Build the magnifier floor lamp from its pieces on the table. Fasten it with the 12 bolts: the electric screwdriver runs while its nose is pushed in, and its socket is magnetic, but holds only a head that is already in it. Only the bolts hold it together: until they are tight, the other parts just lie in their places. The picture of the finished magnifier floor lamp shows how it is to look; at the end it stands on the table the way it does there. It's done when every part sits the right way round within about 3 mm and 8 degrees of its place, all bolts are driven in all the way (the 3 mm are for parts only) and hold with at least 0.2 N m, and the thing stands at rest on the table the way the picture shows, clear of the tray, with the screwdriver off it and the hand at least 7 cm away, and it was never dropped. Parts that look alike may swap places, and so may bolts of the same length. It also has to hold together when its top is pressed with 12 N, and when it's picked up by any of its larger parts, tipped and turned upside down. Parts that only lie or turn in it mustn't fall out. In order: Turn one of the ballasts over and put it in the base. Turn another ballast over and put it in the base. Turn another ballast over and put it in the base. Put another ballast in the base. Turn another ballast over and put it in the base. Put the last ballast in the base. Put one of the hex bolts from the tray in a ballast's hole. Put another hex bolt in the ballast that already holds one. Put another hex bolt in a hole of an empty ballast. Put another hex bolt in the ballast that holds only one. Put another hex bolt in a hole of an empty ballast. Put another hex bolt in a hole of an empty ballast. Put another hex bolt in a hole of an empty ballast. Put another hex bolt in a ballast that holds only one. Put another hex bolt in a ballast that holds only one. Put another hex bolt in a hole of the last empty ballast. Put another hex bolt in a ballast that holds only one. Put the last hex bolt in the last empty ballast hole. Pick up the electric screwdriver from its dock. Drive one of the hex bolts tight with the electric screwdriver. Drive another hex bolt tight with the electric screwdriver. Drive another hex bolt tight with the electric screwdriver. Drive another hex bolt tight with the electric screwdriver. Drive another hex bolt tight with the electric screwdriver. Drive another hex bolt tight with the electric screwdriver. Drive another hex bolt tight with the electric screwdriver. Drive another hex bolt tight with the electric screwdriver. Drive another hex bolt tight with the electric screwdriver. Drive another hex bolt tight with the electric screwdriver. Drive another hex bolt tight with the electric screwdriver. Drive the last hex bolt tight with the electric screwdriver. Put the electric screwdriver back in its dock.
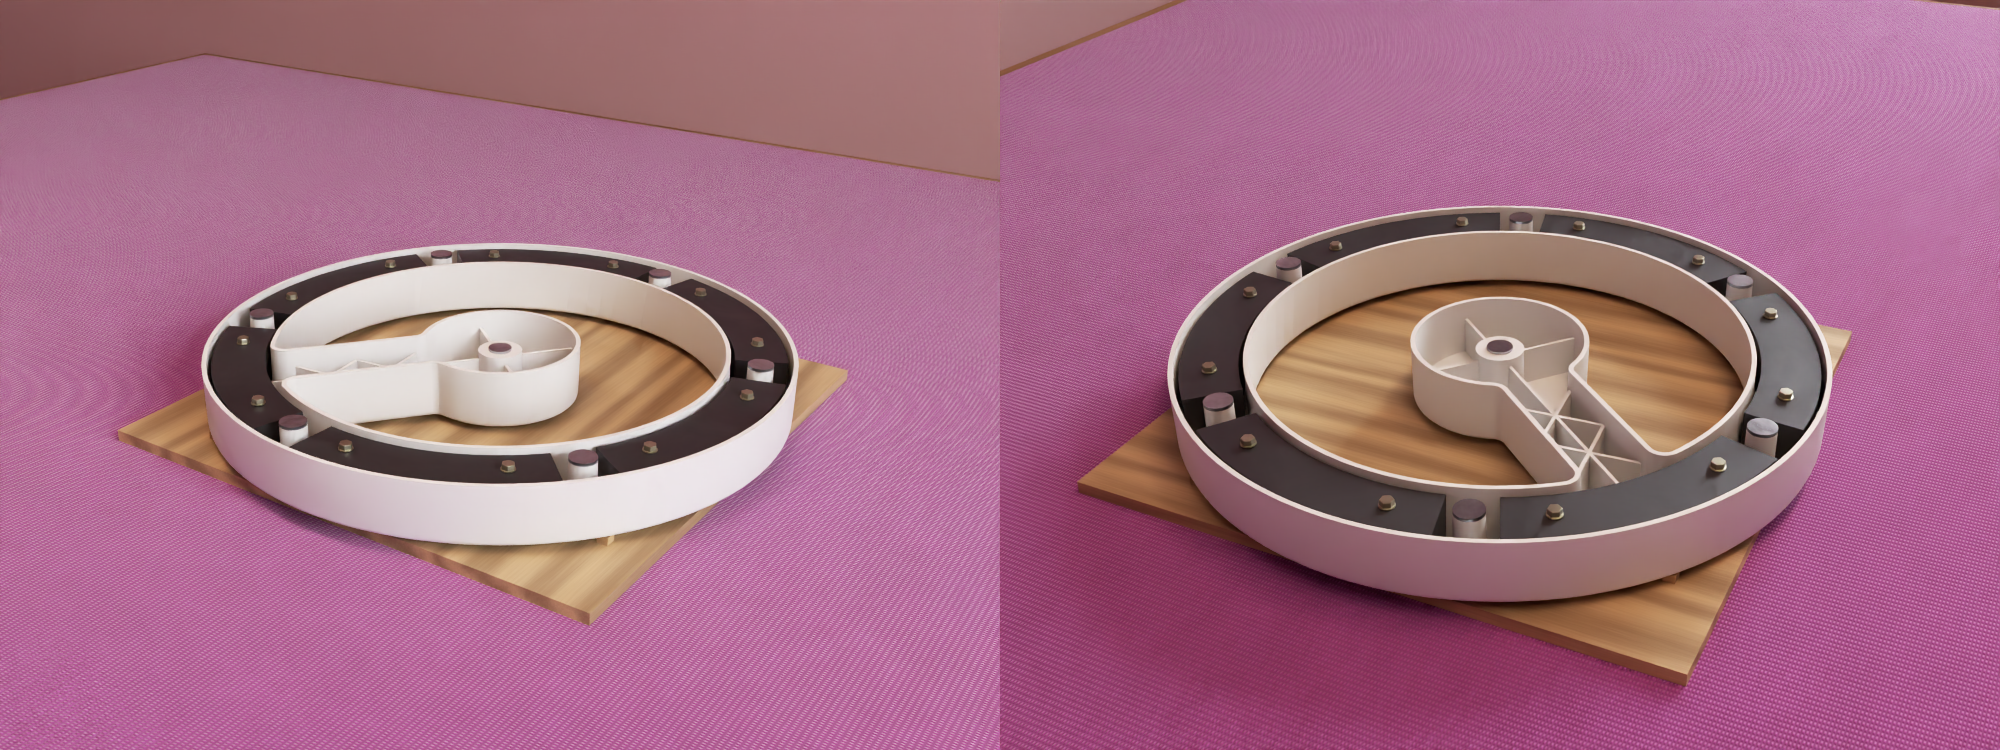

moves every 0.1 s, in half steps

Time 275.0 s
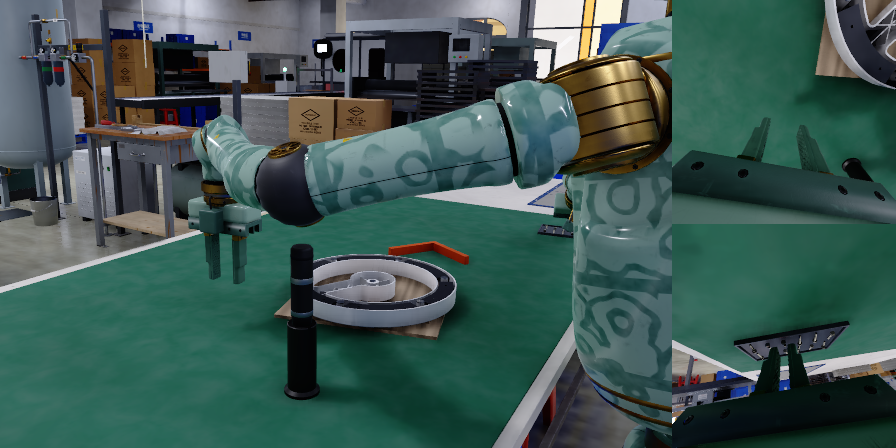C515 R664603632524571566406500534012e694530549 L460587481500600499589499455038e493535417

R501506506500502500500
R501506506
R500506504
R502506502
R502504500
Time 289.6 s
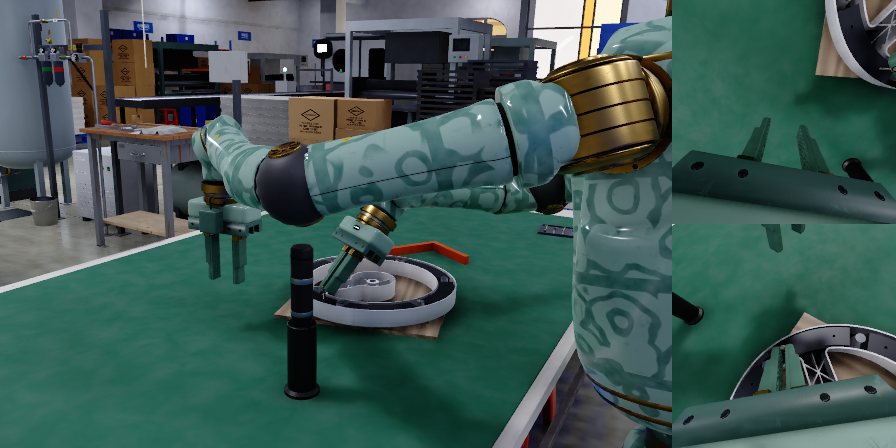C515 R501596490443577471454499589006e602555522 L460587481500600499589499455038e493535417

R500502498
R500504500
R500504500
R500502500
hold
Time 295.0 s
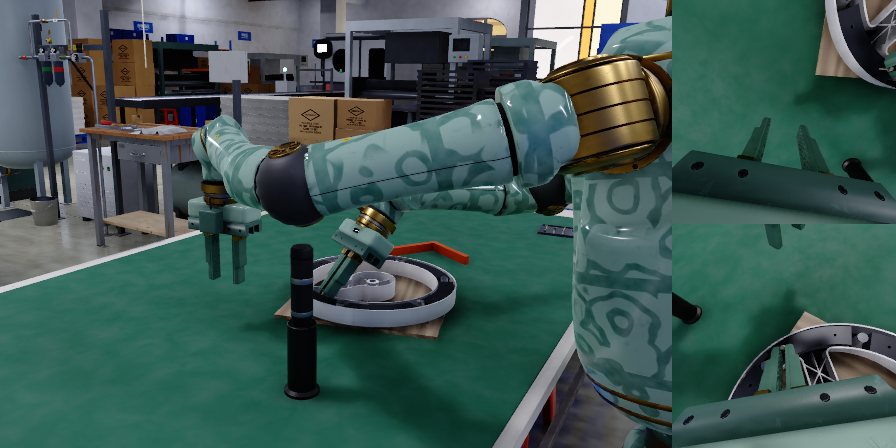C515 R501597490443577471454499589006e602556522 L460587481500600499589499455038e493535417

R500500500500500500506
hold
hold
R502494498
R502484500
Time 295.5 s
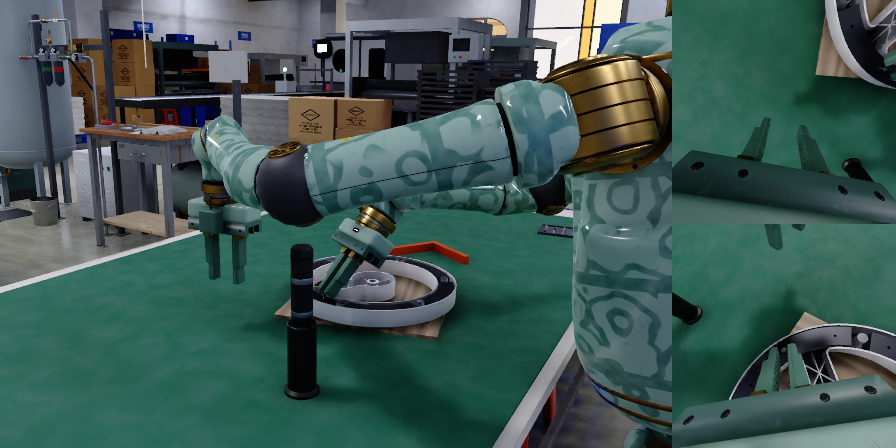C515 R501596490443577471454499589012e602556522 L460587481500600499589499455038e493535417

R511472509502500500500
R528466523506498497500
R549472541513496493500
R565488556517494491500
R576500565517494489500
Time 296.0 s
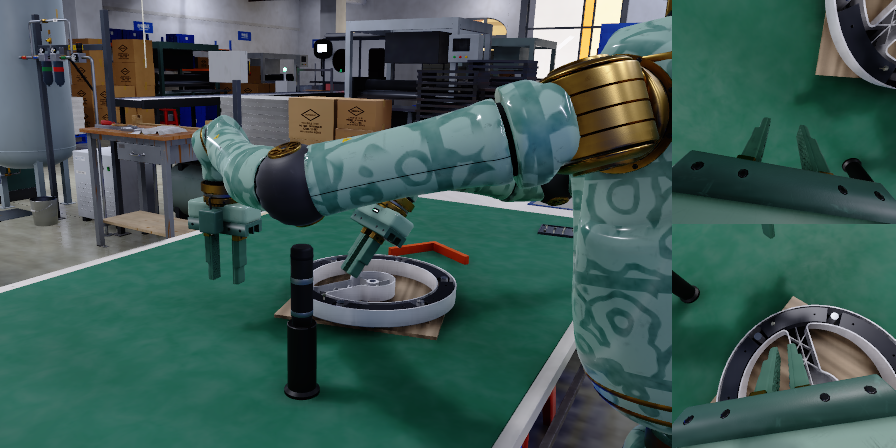C515 R512590501447582478451492587012e608553532 L460587481501600499589499455038e493535417

R584504570519494488500
R586504570519494486500
R584504570519494486500
R582506570519492486500
R580508567519492486500
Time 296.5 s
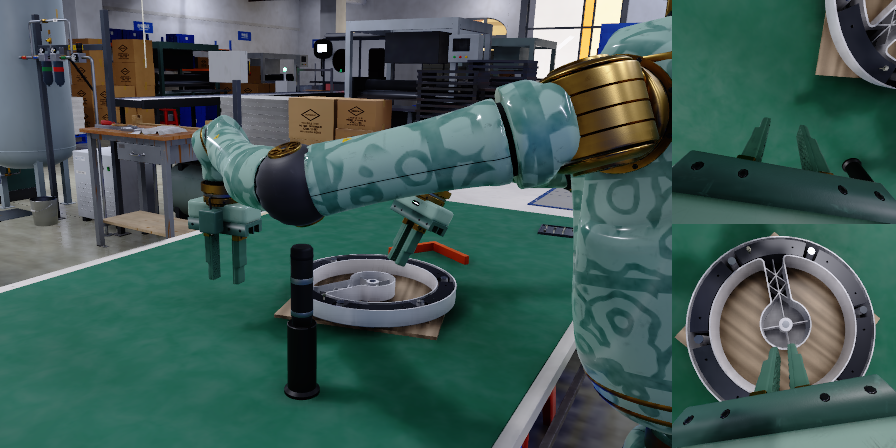C515 R535591521458590491445482581012e625549546 L460587481501600499589499455038e493535417

R582508568519492486500
R582506568517492485500
R586504572517494485500
R586504574519494486500
R586504574520492484500
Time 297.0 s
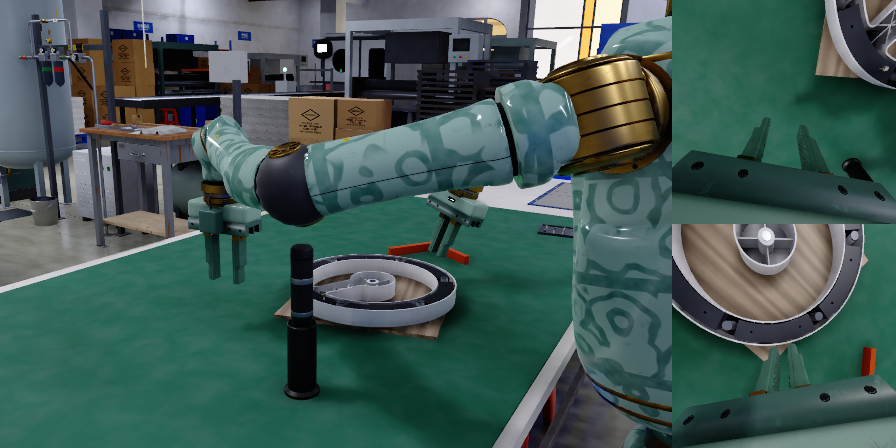C515 R558593540470595505437476574012e643544554 L460587481501600499589499455038e493535417

R584502570518492484500
R582500568517492485500
R584500568517492485500
R584502570518494484500
R582502572516494483500
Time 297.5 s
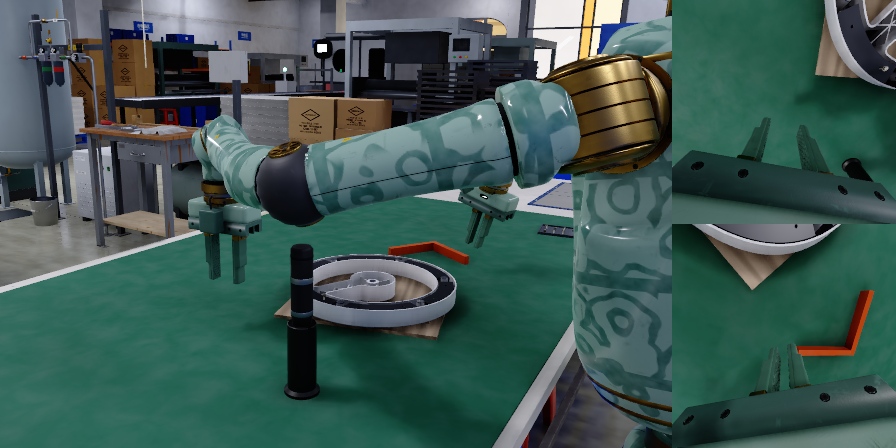C515 R581593560482596520428474565012e660538557 L460587481500600499589499455038e493535417

R582502574516494483500
R584500572518494484500
R586500570518492484500
R584500566516492483500
R584498566516494483500
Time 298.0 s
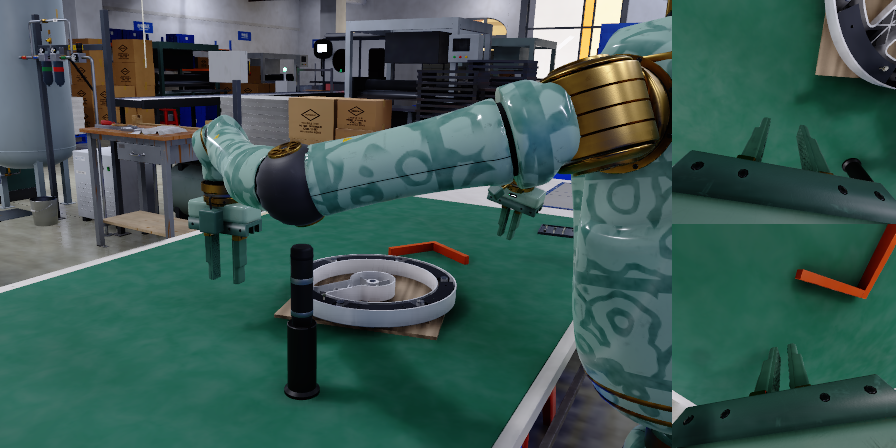C515 R604594580495594533420476556012e676533556 L460587481500600499589499455038e493535417

R584498570516494483500
R582500568516494483500
R582500568516494481500
R582498568516494483500
R584500568516494483500
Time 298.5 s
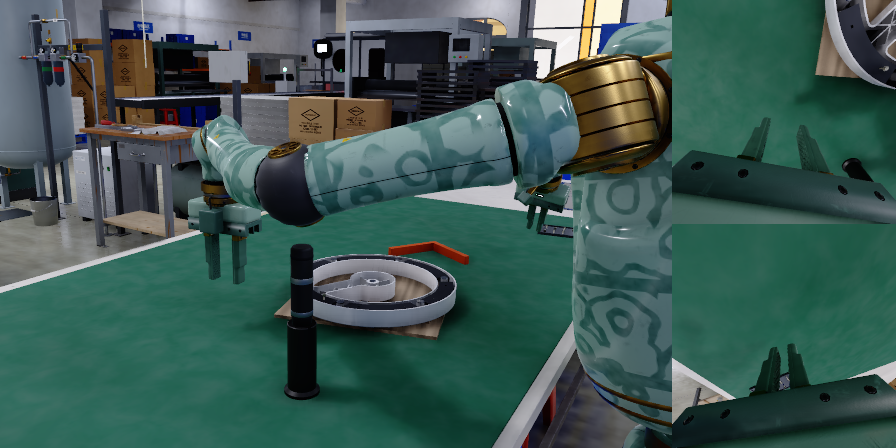C515 R627594599508588547414482547012e689529552 L460587481500600499589499455038e493535417

R584500570514494481500
R580498569514494481500
R580498571516494483500
R580498569516494483500
R580498567514496481500
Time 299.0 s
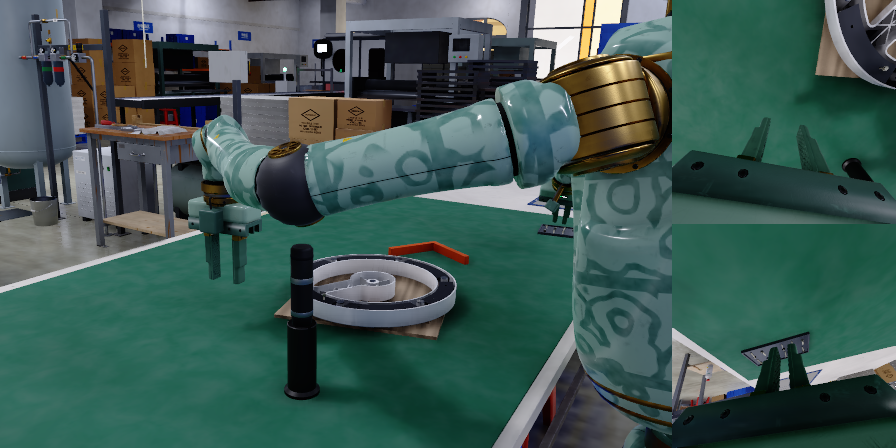C515 R650594619519579558409492540012e695527549 L460587481500600499589499455038e493535417

R580498567514496481500
R571504565511496485500
R555518555509496489500
R534528541507498493500
R518526526e483508509
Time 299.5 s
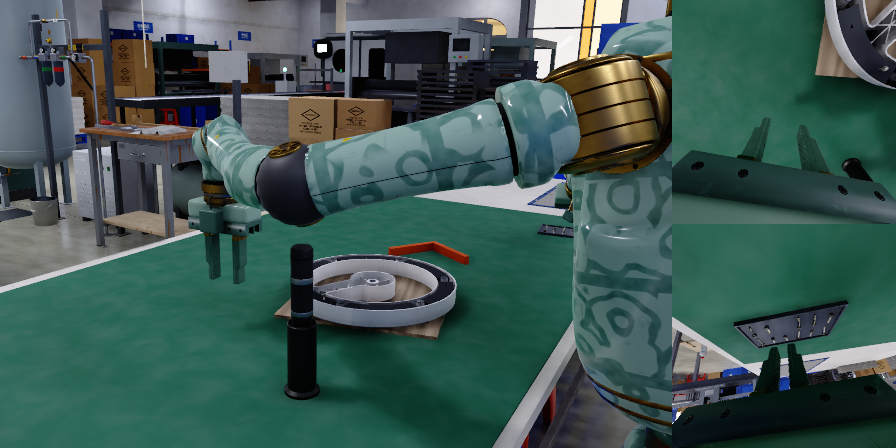C515 R665598634527571565407500538012e695529549 L460587481500600499589499455038e493535417

R505518512
R500506504
hold
hold
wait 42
R502500502
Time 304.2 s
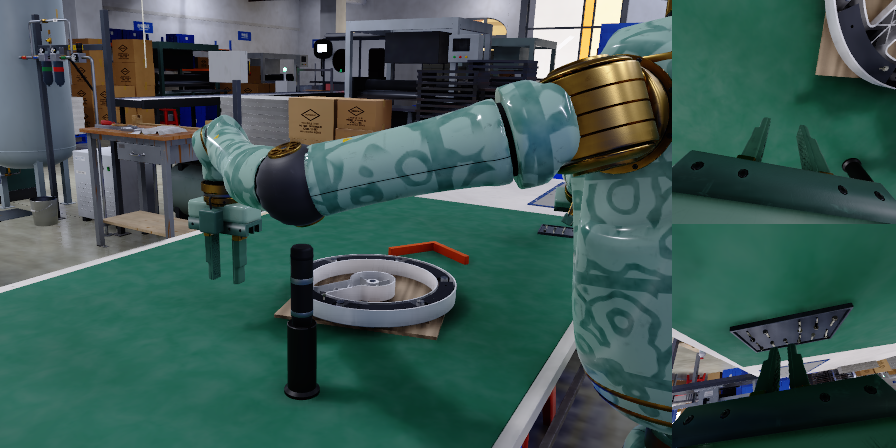C515 R666600635526571565407500538012e693529550 L460587481500600499589499455038e493535417

R503502510500498500500
R506506519500494500500
R511512529500492500500
R513516533500494500500
R508516523500496500500
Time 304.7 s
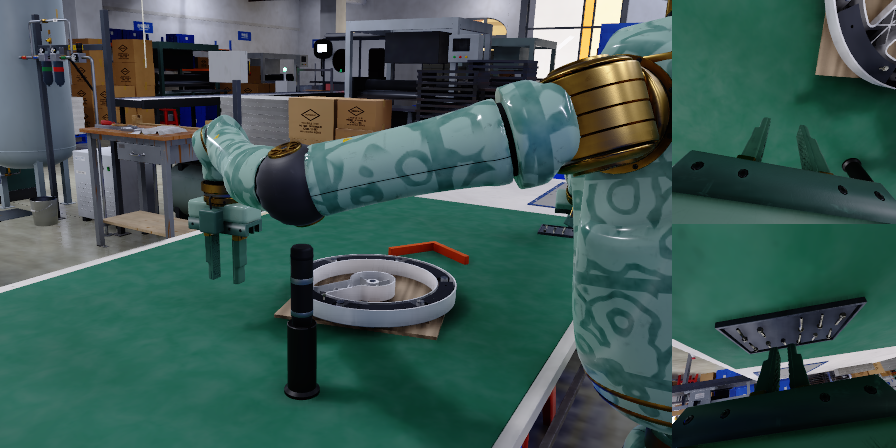C515 R667602641524571566406500534012e690531551 L460587481500600499589499455038e493535417

R503514510
R504510504
R500508502
R500504500
hold
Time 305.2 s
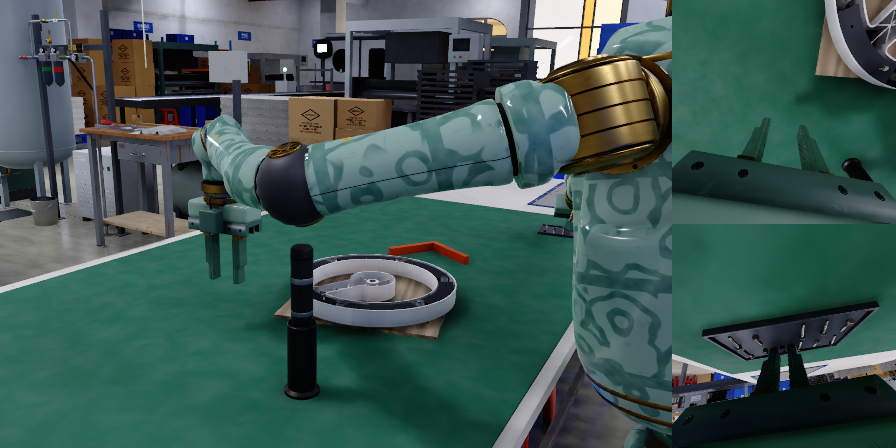C515 R668606643523571566406500533012e688533551 L460587481500600499589499455038e493535417

hold
R502500498500500500488
hold
hold
R500498500
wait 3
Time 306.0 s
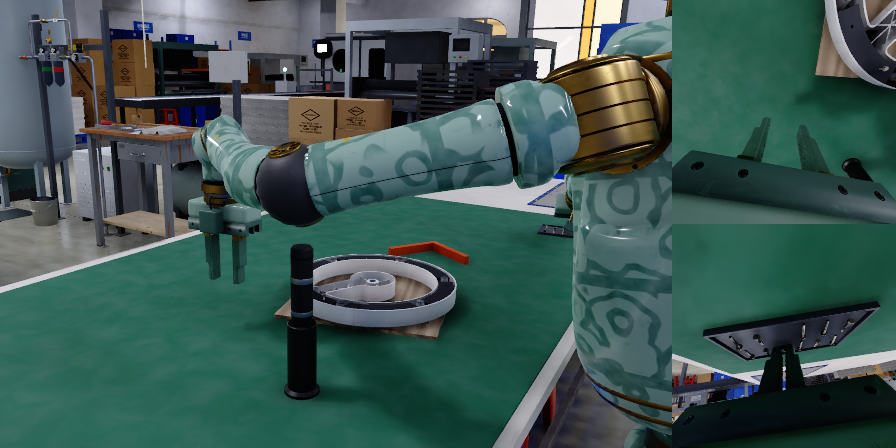C515 R668605643523571566406500533006e688533551 L460587481500600499589499455038e493535417

hold
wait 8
R500488498
R496474496500500502500
R483460486499502506500
R464456473497502510500
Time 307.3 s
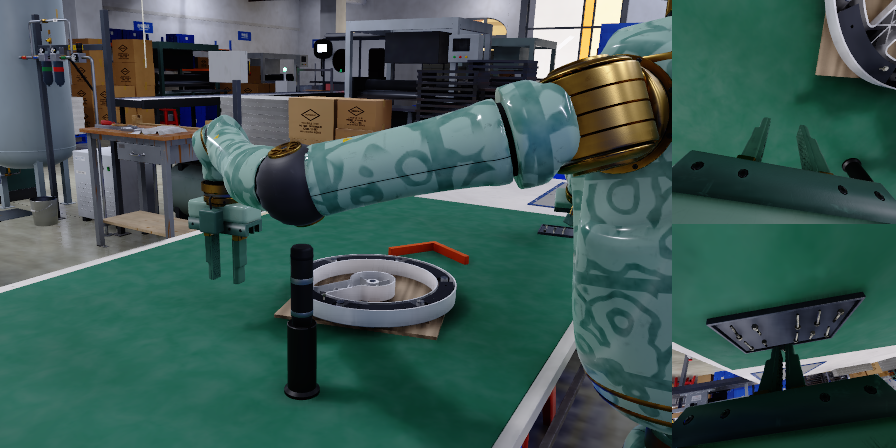C515 R667602642522572566406499533006e691531551 L460587481500600499589499455038e493535417

R442468455493504513500
R423484441490508519500
R413492436490508521500
R412494434488508521500
R413492436488508521500
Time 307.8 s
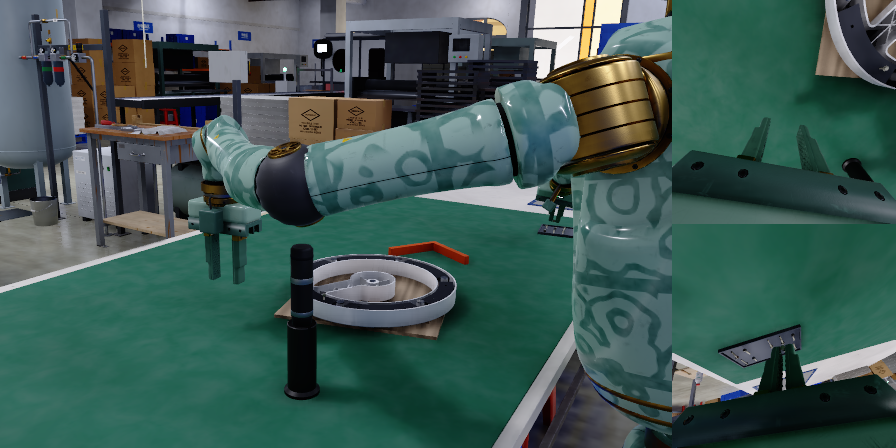C515 R646595626513580559409485540006e692528550 L460587481500600499589499455038e493535417

R414492434488508521500
R416490434488508519500
R418490432486508519500e477500512
R416490430486510519500
R416490432486510519500
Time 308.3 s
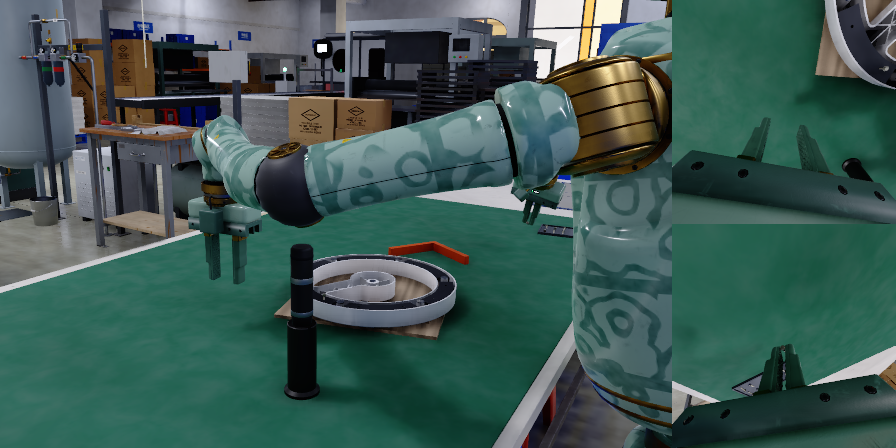C515 R623593608502587549417474549006e687529553 L460587481500600499589499455038e492535417

R414492432486508519500
R412492434486508521500
R411492436486510519500
R413492436486510519500
R417492436486510519500
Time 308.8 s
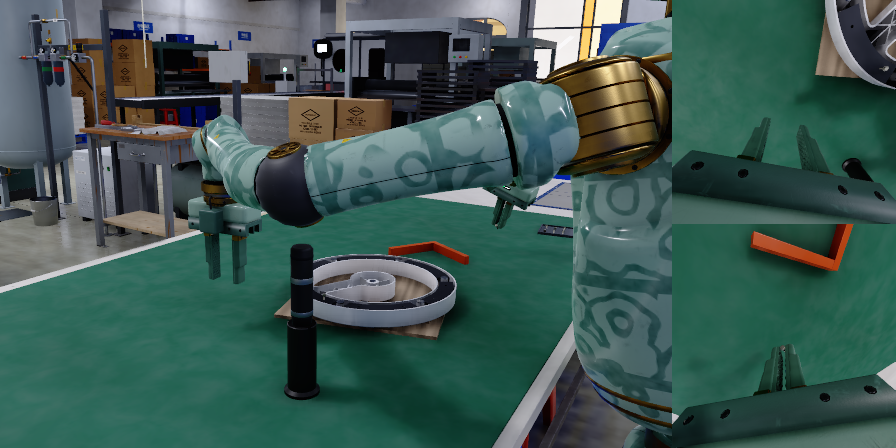C515 R601591592491591539426467559006e675533556 L460587481500600499589499455038e492535417

R418494434486508517500
R418492434486508517500
R418492434484510519500
R416492434484510517500
R413494436484510517500e438508500
